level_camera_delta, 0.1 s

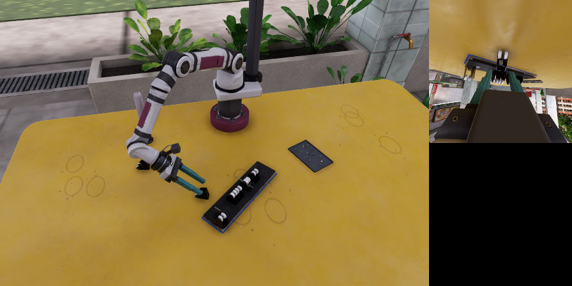R -66 804 660, 77 63 -13, 17 0 99, 38. Camera 860, -2 68 73, 100 2 0

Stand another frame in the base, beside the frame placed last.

R500518501500501500500
